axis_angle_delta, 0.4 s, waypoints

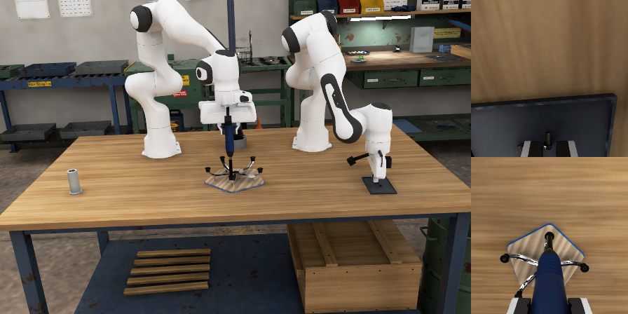R 519 -24 1003, 0 0 -100, 0 -100 0, 31. L 510 525 790, 0 0 -100, -99 14 0, 11. Camera 2078 5 1493, -93 -1 -36, 1 100 -4

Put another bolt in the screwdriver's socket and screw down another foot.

right position: 0.0 0.0 -0.4; rotation: -0.44 0.89 0.10 0.2; gripper: 0.0
left position: 0.0 0.0 0.0
